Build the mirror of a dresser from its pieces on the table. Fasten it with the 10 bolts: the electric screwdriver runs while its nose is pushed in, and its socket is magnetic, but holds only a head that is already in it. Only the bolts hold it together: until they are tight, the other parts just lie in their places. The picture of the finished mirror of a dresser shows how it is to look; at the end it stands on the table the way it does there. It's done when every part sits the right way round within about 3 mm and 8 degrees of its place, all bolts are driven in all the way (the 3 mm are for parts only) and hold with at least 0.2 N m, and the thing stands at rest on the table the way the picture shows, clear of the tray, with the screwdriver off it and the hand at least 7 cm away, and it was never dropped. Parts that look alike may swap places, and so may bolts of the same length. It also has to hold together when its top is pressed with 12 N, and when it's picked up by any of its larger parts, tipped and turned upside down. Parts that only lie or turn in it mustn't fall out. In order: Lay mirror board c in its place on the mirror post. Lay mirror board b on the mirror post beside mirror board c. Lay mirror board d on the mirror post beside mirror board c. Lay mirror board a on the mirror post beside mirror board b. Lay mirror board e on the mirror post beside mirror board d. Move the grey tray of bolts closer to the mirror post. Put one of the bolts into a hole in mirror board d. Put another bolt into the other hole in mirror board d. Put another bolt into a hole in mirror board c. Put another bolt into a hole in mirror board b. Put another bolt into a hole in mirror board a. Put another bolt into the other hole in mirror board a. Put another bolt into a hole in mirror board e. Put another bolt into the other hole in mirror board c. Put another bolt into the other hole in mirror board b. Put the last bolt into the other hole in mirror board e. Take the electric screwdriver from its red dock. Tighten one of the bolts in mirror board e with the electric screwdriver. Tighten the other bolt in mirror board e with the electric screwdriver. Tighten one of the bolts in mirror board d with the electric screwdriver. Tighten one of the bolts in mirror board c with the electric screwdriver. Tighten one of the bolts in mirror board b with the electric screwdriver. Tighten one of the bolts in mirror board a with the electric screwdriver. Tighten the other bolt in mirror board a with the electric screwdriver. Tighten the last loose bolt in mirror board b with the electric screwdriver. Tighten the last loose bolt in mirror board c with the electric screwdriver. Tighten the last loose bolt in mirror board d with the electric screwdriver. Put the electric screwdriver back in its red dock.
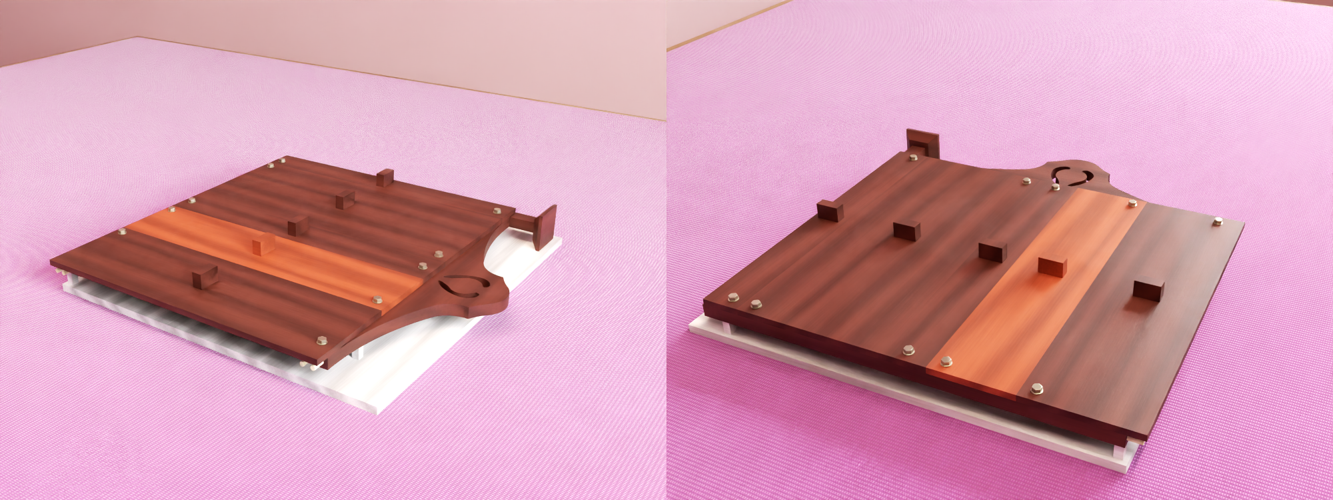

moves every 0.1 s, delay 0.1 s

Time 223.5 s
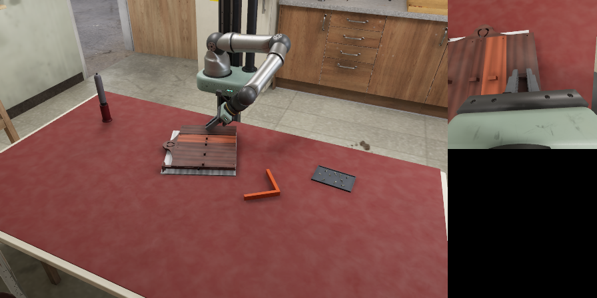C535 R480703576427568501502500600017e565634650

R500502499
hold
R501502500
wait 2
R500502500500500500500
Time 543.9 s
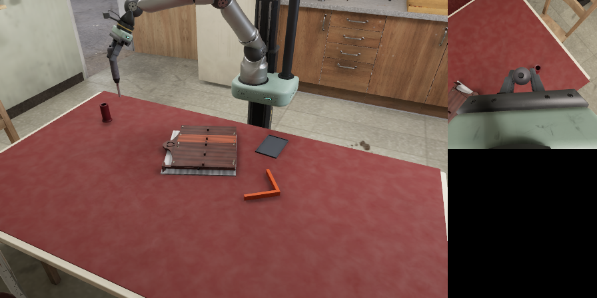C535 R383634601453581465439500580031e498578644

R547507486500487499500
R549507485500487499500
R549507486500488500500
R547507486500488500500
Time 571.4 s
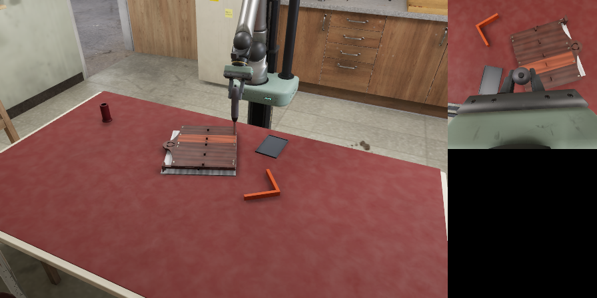C535 R512662566487581443403501523031e537559669

hold
R500504499
hold
R500504500
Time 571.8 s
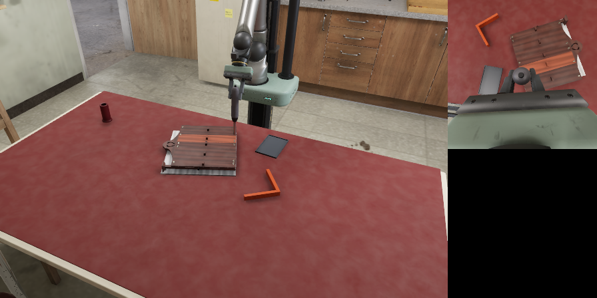C535 R512662566487581443403501523031e537559669

hold
hold
hold
hold
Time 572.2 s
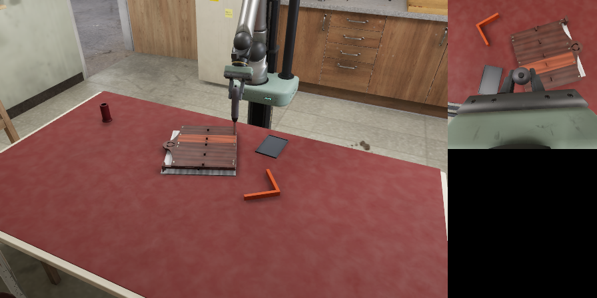C535 R512662566487581443402500522031e537559669

hold
hold
hold
R500502499501498500500
R500499499500496500500
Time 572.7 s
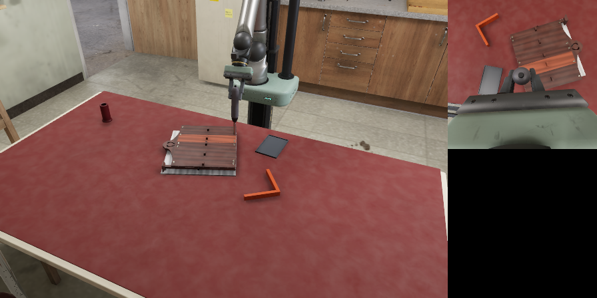C535 R512662566487581443402501522031e537559669

R500497500500495500500
R500495499500496501500
R500494499
hold
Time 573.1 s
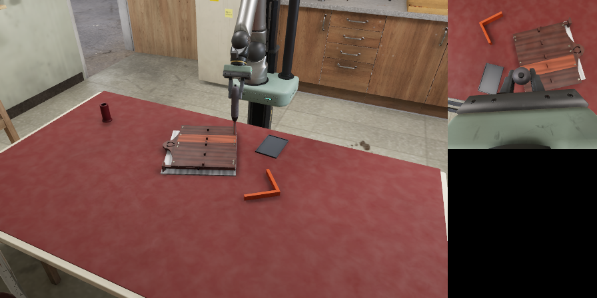C535 R512660565491581443401500516031e537559669

hold
hold
hold
hold
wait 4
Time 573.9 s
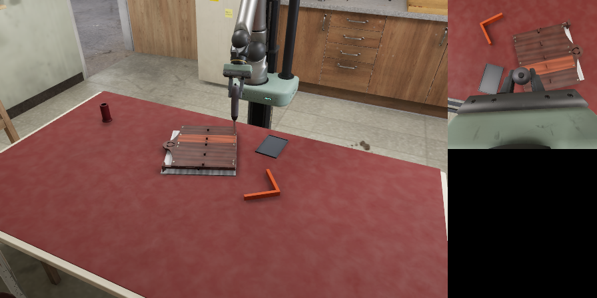C535 R512660565491581442401500516031e537559670

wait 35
R500496500
R500492501
R500492497
R500494491500501500500
R499496482500502500500
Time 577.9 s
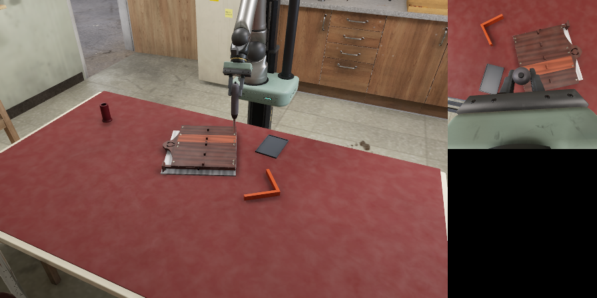C535 R512657565491581442401500516031e537558671

R499496475499502500500
R499498474500502500500
R499500477500502500500
R499502485499502500500
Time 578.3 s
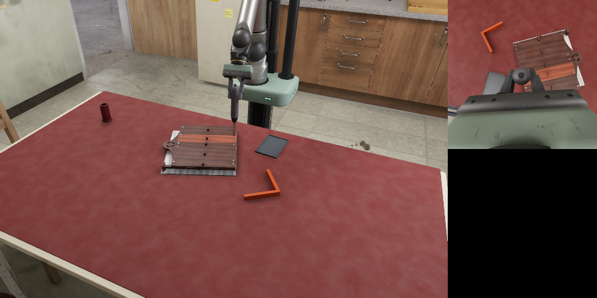C535 R511656555489581443402500519031e537560663

R500503494
R501501499
R500500500
hold
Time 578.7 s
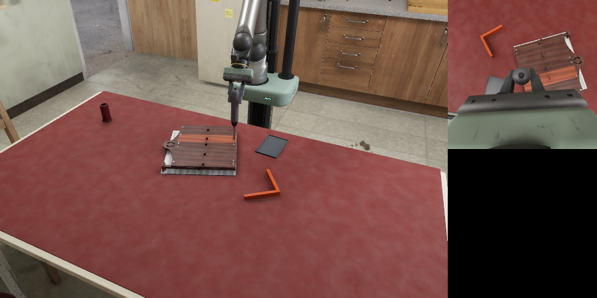C535 R511658551488581443402500521031e537561659

hold
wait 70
R501501501
R501503502
R501503502501500500500
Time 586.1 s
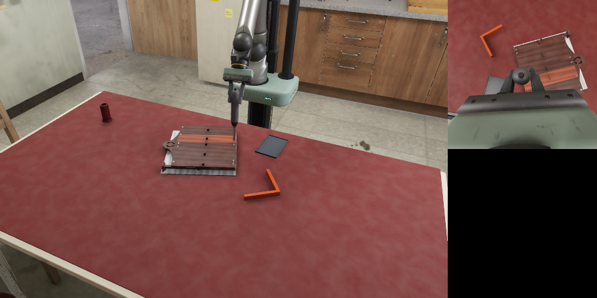C535 R511658551488581443402500521031e537561659

hold
R500501500
hold
R500502500
